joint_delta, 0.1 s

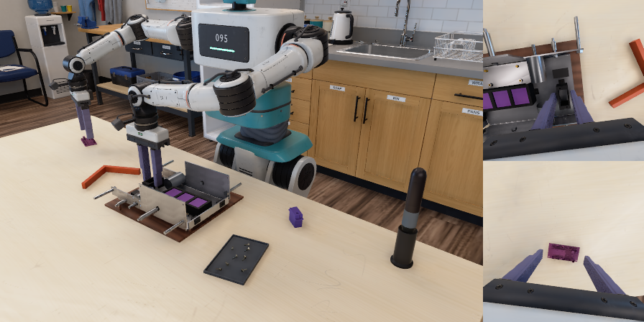R joints 73 95 -94 92 91 -69 13, 320 -589 47, 0 0 -100, -28 -96 0, 104. L joints 78 3 -95 87 78 -83 -90, 400 -57 44, 0 0 -100, 10 -100 0, 37. Torso joints 346. Base. Camera 990 831 577, -67 -61 -42, -67 75 -1

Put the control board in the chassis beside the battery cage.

R480487482488501539501500 L522503521515521475505500 B500500500
